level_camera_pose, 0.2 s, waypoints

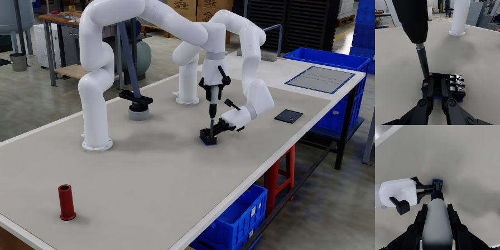R 117 558 1539, 1 100 -2, -90 0 -44, 36. L 145 732 1577, -86 33 -40, -42 1 91, 13. Camera 788, 1 41 91, 100 -2 0
R529640635501600498410500456036 L536683644414533460458501591013

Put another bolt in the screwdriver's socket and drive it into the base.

R529641635502600498410500456000
